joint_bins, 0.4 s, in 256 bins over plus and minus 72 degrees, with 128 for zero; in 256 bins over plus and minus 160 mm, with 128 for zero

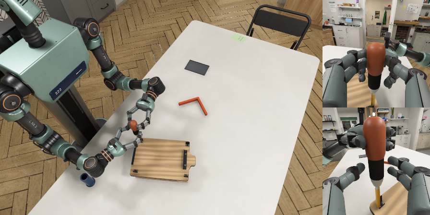R joints 4 2 103 89 -76 17, 490 -22 209, 24 97 1, 97 -24 0, 43, tips 0 -30 145, 12 29 146, -12 30 147. L joints 13 -4 104 82 -87 27, 490 -13 257, 10 -99 -4, -100 -10 1, 27, tips 0 22 145, 12 -23 146, -12 -23 146. Torso joints 671. Base. Camera 869 -334 1088, -32 46 -83, 86 51 -5

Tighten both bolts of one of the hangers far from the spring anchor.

127 128 130 127 129 129 87 128 128 128 128 128 128 128 128 128 128 128 129 128 128 129 26 128 128 128 128 128 128 128 128 128 128 128 128 128
